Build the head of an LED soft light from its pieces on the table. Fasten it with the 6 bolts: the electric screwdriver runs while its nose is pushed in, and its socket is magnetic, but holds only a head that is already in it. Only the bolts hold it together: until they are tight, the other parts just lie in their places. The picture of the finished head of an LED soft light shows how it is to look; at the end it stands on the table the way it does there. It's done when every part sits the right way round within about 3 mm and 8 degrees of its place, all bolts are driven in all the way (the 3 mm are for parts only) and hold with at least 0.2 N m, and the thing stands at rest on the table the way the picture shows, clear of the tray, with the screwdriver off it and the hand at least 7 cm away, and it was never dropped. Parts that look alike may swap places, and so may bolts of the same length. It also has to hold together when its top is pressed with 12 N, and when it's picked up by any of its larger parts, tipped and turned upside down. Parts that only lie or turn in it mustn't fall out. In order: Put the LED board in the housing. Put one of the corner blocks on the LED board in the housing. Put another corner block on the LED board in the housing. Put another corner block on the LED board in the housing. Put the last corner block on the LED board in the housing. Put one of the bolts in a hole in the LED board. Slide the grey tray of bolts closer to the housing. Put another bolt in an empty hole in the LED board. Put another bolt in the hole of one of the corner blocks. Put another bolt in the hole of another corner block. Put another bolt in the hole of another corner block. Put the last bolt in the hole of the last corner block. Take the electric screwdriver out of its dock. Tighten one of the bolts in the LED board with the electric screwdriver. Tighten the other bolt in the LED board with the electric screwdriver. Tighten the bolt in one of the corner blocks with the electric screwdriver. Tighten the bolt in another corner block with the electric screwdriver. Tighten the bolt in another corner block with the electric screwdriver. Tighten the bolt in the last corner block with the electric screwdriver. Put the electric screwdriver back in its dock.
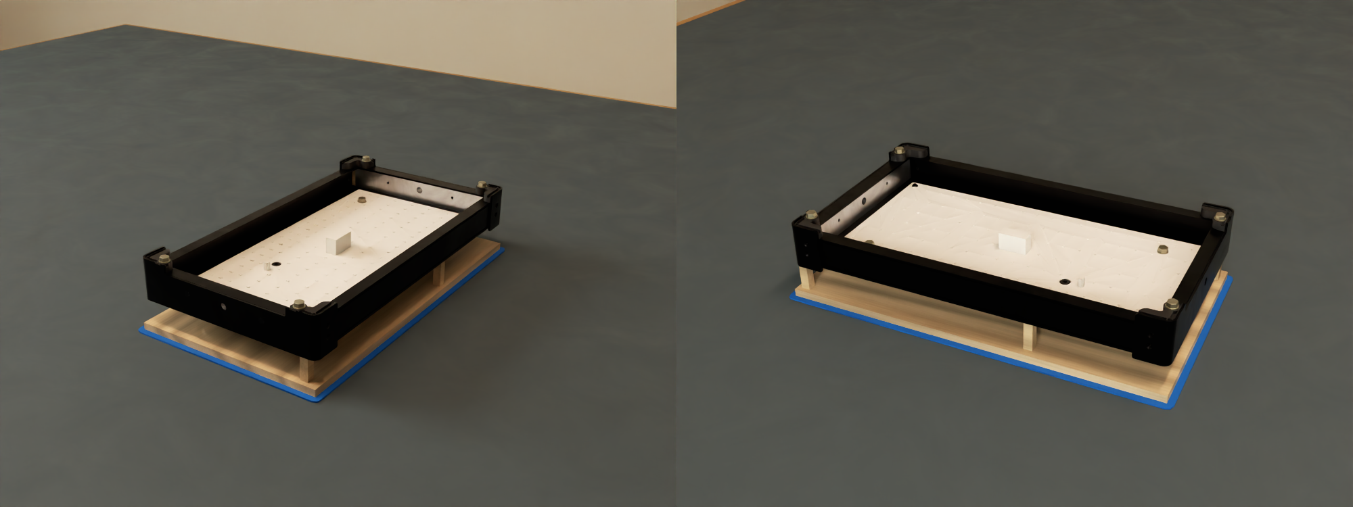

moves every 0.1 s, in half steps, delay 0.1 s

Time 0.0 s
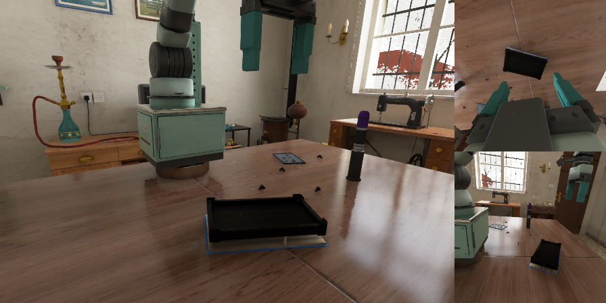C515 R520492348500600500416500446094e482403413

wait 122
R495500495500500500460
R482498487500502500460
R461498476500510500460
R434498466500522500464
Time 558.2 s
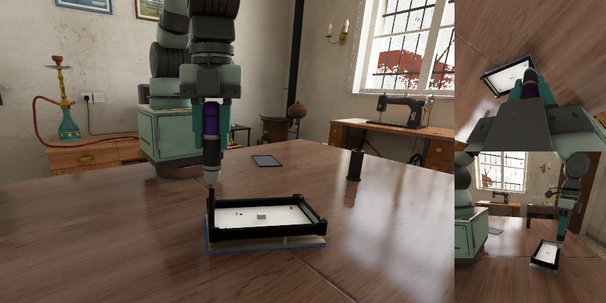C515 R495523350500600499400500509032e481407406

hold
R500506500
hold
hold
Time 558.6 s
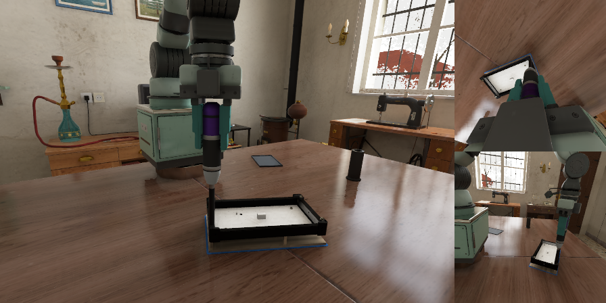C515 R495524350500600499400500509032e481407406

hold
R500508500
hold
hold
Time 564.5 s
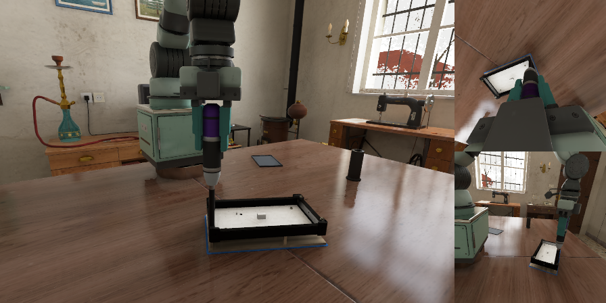C515 R495524350500600499400500509032e481407406

R500484502
R499476506
R497468524
R493470546
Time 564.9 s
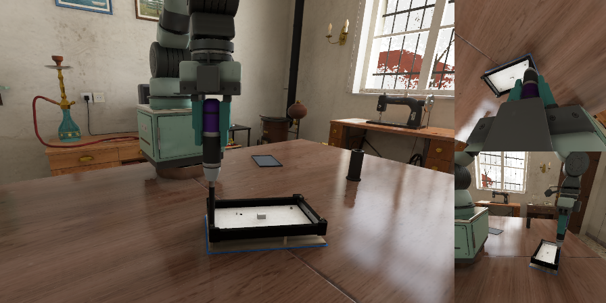C515 R495521351500600499400500509032e480406407

R490478569
R487486587
R488496579
R491502559
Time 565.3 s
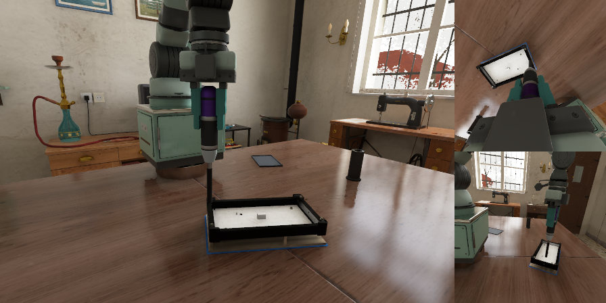C515 R493517364500600499400500509032e477399418

R495508536
R498510516
R499506504
R500502500
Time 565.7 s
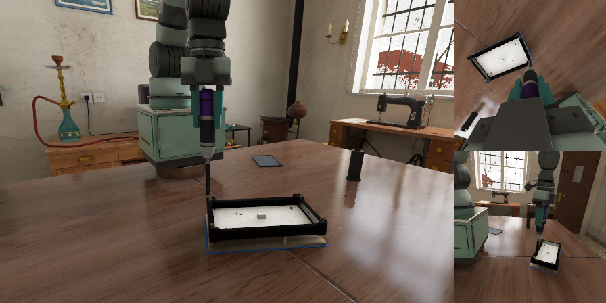C515 R491519373500600499400500509032e475397422

hold
R500498500
hold
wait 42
R508500501501500504500
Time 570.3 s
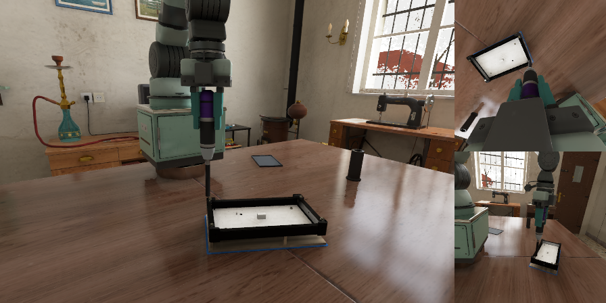C515 R491519373500600499400500509032e476397422

R518502503503500510500
R526504504502500516500
R530504504501500518500
R530506504502500516500
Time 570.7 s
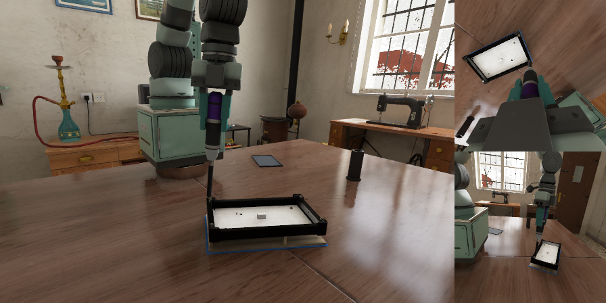C515 R495520373491600501401491509032e480398421

R529506506502500516500
R520504503502500512500
R510502501
R502500500500500502500
